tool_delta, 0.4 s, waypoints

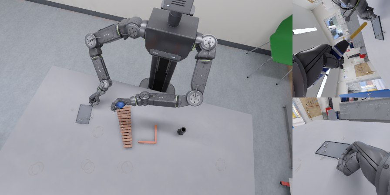R -335 1101 404, 0 71 -70, -99 7 8, 0, tips 15 34 89, 16 45 90, 5 37 55, -8 35 49, -18 34 45. L -151 898 302, -63 24 -74, 78 27 -57, 0, tips 14 -48 101, 18 -59 104, 4 -34 103, -10 -49 102, -23 -48 91. Base. Camera 1137, 5 92 40, 100 -5 0

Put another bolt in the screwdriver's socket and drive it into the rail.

R497444491523525480500t500501500i500499499m500500500r500500500l501500501 L500500500500500500500t499489494i500503500m501504498l500500500 B500500500
